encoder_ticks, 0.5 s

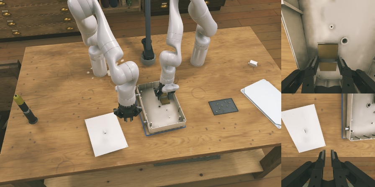R joints 4 35 -19 81 12 65 -25, 559 -190 191, 0 0 -100, 0 100 0, 15. L joints 58 38 21 112 -25 37 -26, 348 38 48, -5 -1 -100, 10 -99 0, 51. Camera 1148 -214 1131, -61 8 -79, 14 99 0
2097,2452,1831,2971,2185,2792,1763,15,2710,2480,2287,3318,1761,2470,1753,51

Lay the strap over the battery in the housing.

2097,2452,1831,2971,2184,2792,1763,15,2706,2481,2285,3321,1759,2464,1757,41
